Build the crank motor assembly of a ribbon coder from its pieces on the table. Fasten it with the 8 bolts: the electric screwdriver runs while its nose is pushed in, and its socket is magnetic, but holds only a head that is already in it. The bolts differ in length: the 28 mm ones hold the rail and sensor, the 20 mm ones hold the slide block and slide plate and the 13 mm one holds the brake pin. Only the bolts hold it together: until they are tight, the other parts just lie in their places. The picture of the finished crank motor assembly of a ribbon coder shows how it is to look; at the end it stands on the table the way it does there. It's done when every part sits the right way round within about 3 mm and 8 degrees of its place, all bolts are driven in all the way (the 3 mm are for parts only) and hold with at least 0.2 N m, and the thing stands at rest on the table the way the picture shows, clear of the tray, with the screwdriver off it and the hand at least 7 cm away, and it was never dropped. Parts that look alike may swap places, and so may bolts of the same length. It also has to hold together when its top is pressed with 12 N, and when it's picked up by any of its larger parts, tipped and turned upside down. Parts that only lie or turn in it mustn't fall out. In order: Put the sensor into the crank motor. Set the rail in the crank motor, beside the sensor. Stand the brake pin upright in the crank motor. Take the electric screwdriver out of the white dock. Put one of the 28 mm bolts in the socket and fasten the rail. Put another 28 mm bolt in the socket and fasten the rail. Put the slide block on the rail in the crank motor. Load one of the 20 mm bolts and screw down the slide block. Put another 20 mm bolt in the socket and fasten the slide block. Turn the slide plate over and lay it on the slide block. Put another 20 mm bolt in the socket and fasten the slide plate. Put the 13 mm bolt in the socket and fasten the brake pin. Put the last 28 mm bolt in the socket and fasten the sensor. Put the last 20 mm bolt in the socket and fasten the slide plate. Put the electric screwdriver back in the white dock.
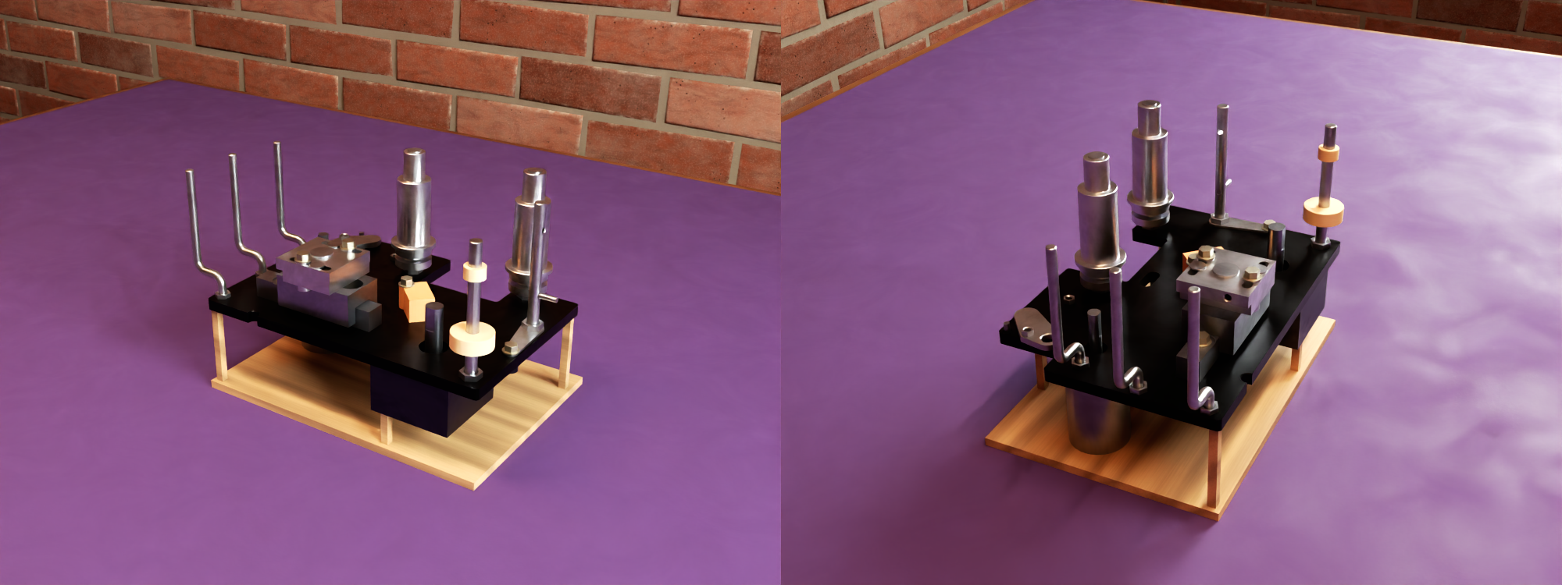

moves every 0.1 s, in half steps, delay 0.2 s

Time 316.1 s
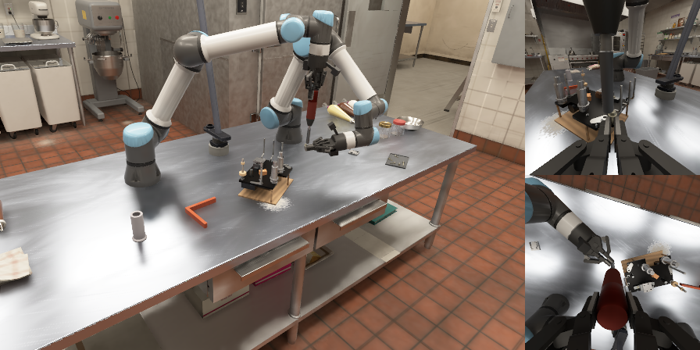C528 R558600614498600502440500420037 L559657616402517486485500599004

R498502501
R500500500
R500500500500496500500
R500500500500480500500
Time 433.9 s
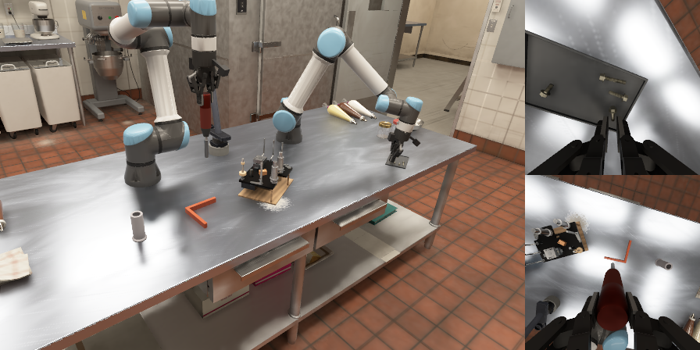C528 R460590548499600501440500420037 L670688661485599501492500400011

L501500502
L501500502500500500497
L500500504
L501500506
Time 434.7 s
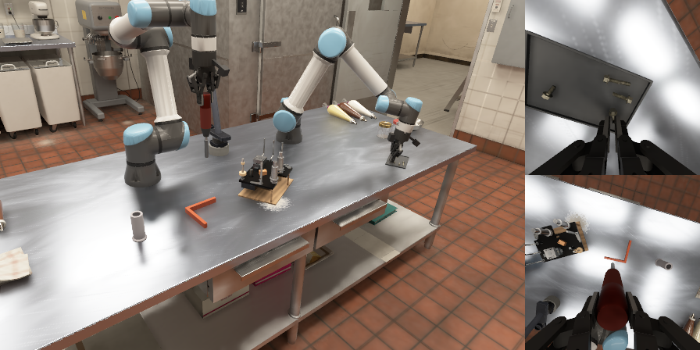C528 R460590548499600501440500420037 L670689662485599501492500400006

L500502500
L500504500
L500506500
hold
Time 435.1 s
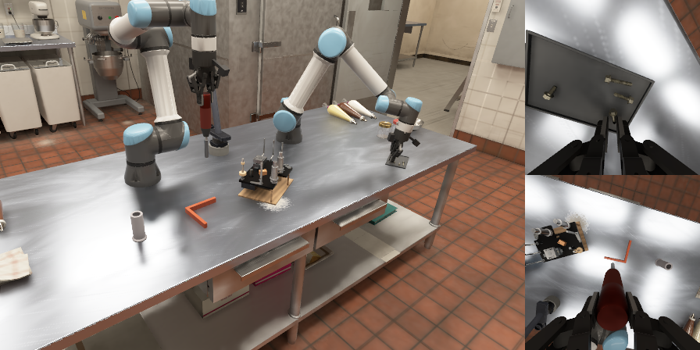C528 R460590548499600501440500420037 L670689662485599501492500400011

hold
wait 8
L500500500500500500489
hold
hold
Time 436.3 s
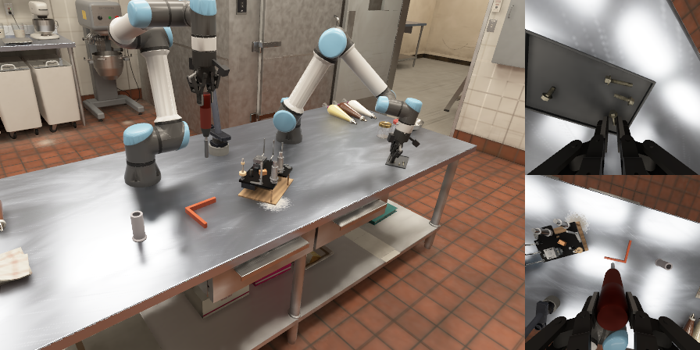C528 R460590548499600501440500420037 L670690662485599501492500400011

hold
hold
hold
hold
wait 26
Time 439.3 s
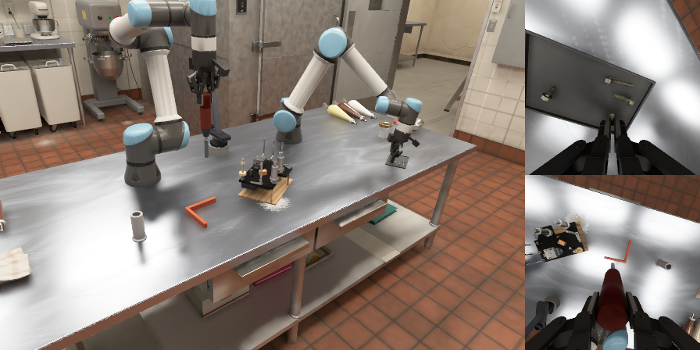C528 R460590548499600501440500420037 L670690662486599501492500400004

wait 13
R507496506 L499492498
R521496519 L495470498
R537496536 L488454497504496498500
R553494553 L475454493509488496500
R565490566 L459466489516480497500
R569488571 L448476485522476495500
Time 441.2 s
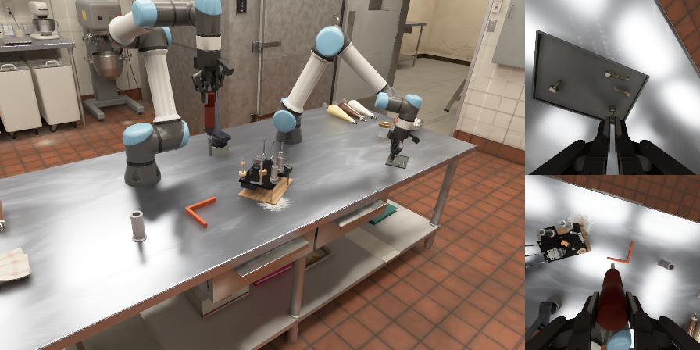C528 R465589552498600501440500420037 L669684662486599502494501400006

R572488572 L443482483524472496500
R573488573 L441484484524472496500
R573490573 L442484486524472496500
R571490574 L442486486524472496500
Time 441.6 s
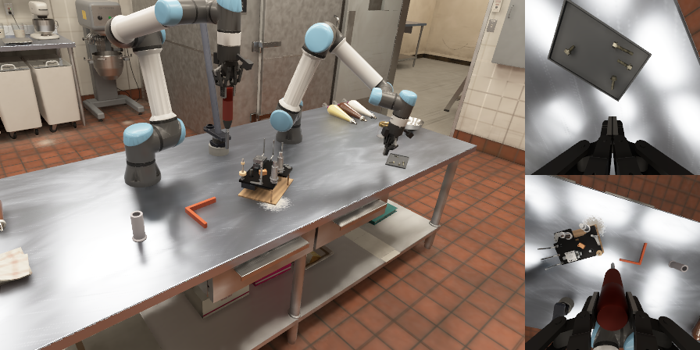C528 R482587569498600500440499420037 L657678659488598516515517403000

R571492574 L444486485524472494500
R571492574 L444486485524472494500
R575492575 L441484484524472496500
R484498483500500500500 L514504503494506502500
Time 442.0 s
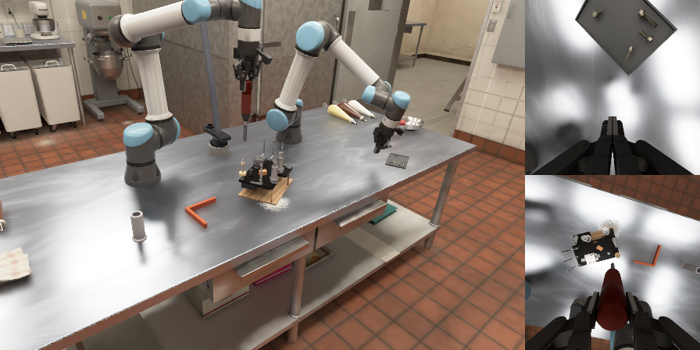C528 R497586585498600500440499420037 L644674656488595530536533412000

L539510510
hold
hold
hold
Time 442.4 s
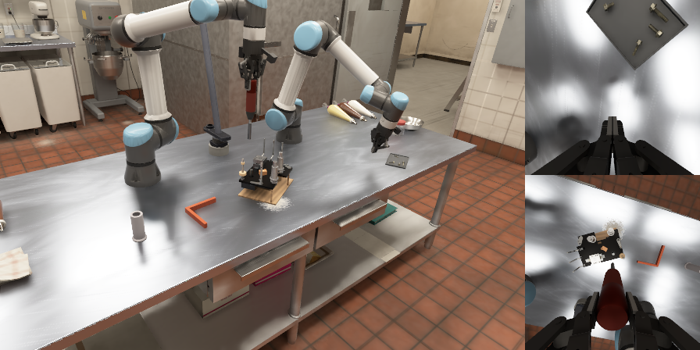C528 R497585585499600501440500420037 L644674656487594530536533413000

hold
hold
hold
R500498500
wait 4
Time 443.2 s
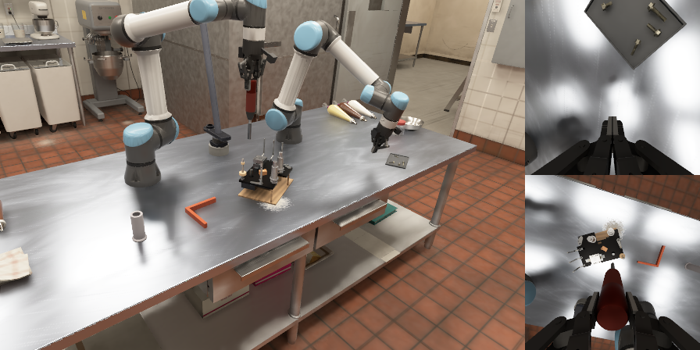C528 R497586585498600500440499420037 L644674655487594530536533412000

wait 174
L500500500499500498534
L508502503497504499500
L520504507495510498500
L534506509488516498500
L544508512484522498500
L551510513481526497500
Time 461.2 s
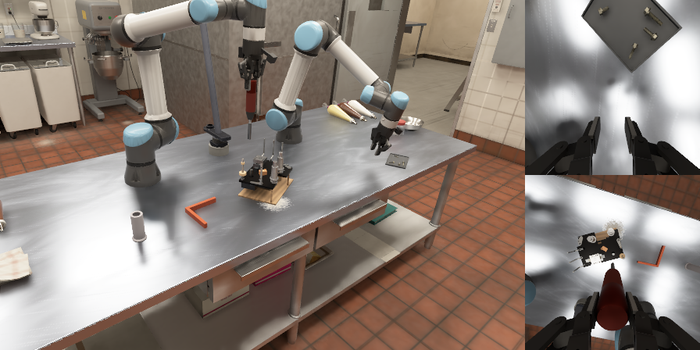C528 R497586585498600500440499420037 L647675656490596528531529410034

L552510515479528496500
L552508515479528496500
L552508515481526495500
L545508514481524497500
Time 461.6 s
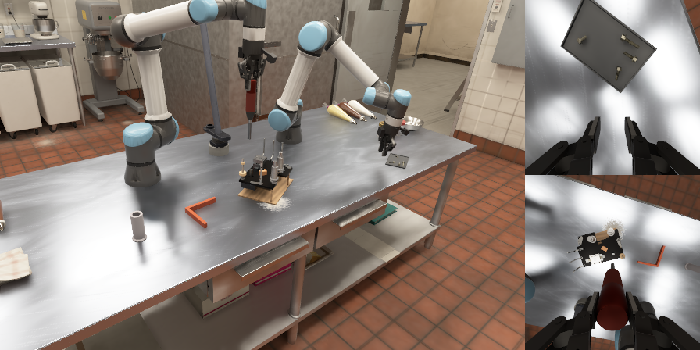C528 R497586585498600500440499420037 L658677659496599515513515402034

L537506510484520498500
L527504508488514497500
L519504505492510497500
L512502503
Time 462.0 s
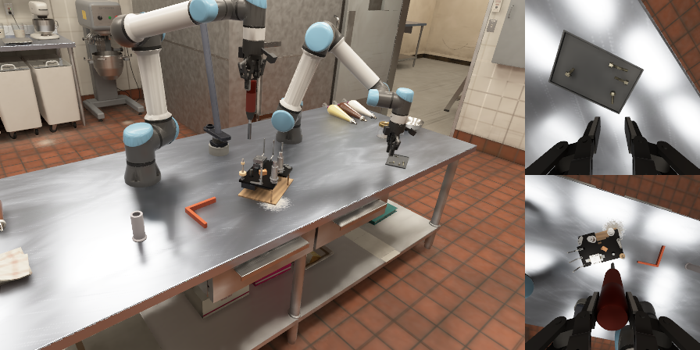C528 R497586585498600500440499420037 L668678662499600503497503400034

L504500500
hold
hold
L500500500
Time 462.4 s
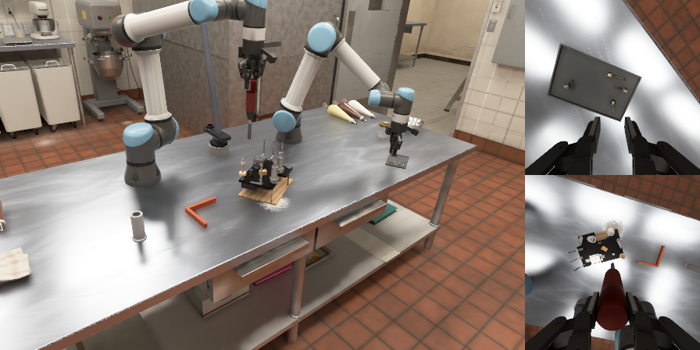C528 R497586585498600500440499420037 L670679662500600500493500400034

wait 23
L500500500500500500477
L500514500
L500532500
L500542500
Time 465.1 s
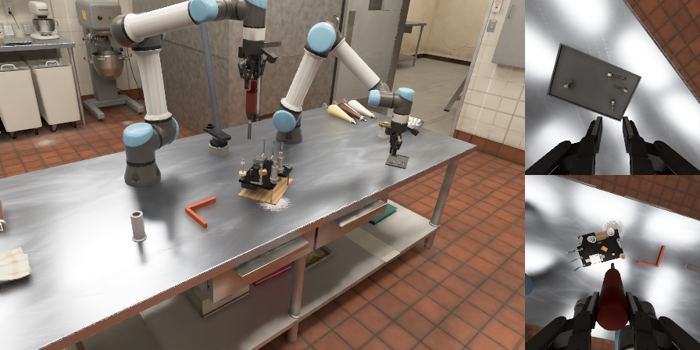C528 R497586585498600500440499420037 L670680662500600500494500400010

L499538498
L497530499498500501500
L499518498
L500510500
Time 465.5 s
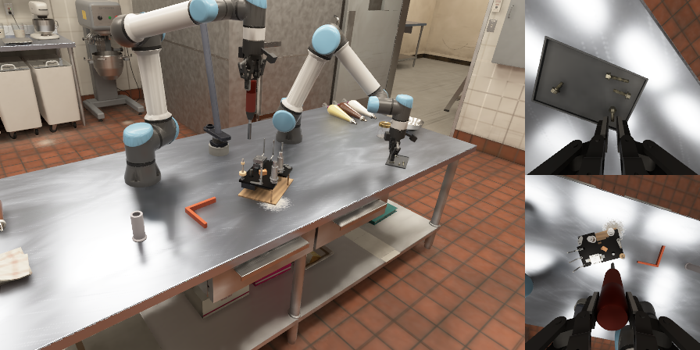C528 R497586585498600500440499420037 L669688662499600500494500400011

L500506500
L500504500
L500504500
hold
